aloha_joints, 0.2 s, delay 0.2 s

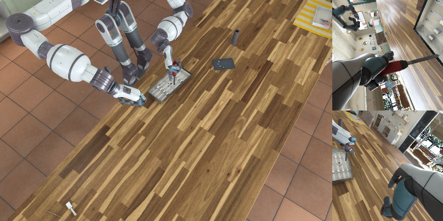R joints 70 96 -65 104 109 -44 -30, 558 -582 283, 0 0 -100, 86 51 0, 17, tips 25 32 133, 26 85 135, 9 55 93. L joints 49 12 -69 114 -25 -69 -16, 625 -186 214, 89 28 -37, -31 95 -3, 0, tips 84 -118 98, 31 -41 84, 7 -41 72. Torso joints 522. Base. Camera 1125 -1093 1469, -30 42 -86, 82 58 0
[0.862, 0.209, -1.206, 1.987, -0.439, -1.198, -0.274, 0.00, 0.084, -0.118, 0.098, 0.031, -0.041, 0.084, 0.007, -0.041, 0.072, 1.229, 1.674, -1.135, 1.821, 1.896, -0.777, -0.530, 0.15, 0.025, 0.032, 0.133, 0.026, 0.085, 0.135, 0.009, 0.055, 0.093, 0.522, 0.000, 0.000, 0.000]

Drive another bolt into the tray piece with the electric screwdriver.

[0.834, 0.210, -1.220, 1.949, -0.484, -1.159, -0.248, 0.00, 0.083, -0.117, 0.099, 0.032, -0.042, 0.079, 0.007, -0.047, 0.070, 1.228, 1.675, -1.136, 1.820, 1.899, -0.775, -0.534, 0.15, 0.025, 0.032, 0.133, 0.026, 0.085, 0.135, 0.009, 0.054, 0.093, 0.522, 0.000, 0.000, 0.000]
